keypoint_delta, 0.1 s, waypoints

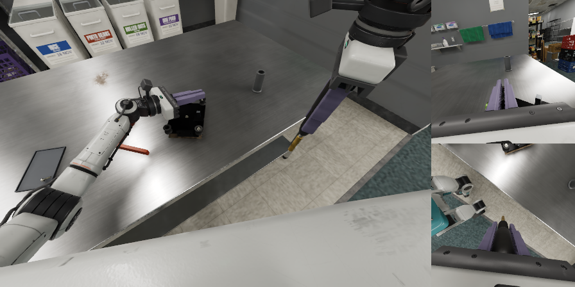R 211 263 238, 0 100 0, 48 0 88, 34. L -58 401 499, 81 19 55, 56 0 -83, 8. Camera 482, 0 83 56, 100 0 0

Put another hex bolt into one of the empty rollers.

R500499499505500510495500492 L499503500495502506503502494
